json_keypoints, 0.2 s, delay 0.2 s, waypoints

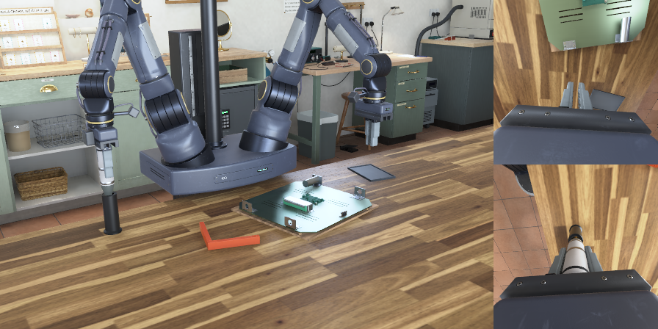R 214 -447 172, 0 1 -100, 100 0 0, 35. L 404 301 171, 0 0 -100, -100 0 0, 9. Base. Camera 1546 -836 614, -81 50 -31, 53 85 -2
{"right": {"points": [214.1, -447.7, 291.8, 186.3, -446.8, 171.9, 241.3, -446.6, 171.7]}, "left": {"points": [403.8, 301.5, 291.5, 389.4, 301.1, 171.5, 418.7, 301.0, 171.5]}, "base": [0.0, 0.0, 0.000]}

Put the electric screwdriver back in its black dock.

{"right": {"points": [213.7, -447.0, 286.8, 203.6, -446.4, 166.8, 223.6, -446.3, 166.8]}, "left": {"points": [403.4, 303.4, 291.1, 389.4, 301.8, 171.0, 419.0, 301.8, 171.2]}, "base": [0.4, -0.7, 0.000]}
